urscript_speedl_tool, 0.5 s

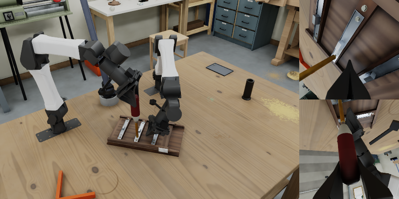R -66 568 791, 70 70 -16, 22 0 98, 35. L -23 747 805, -52 81 -26, 83 55 8, 0. Camera 782, -1 58 82, 100 2 0

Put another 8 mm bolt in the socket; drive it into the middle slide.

speedl(in_tool([-0.003, 0.000, -0.002, 0.00, 0.00, 0.00]), a=5) # right
rq_move(153) # right
speedl(in_tool([0.000, 0.000, 0.000, 0.00, 0.00, 0.00]), a=5) # left
rq_move(255) # left
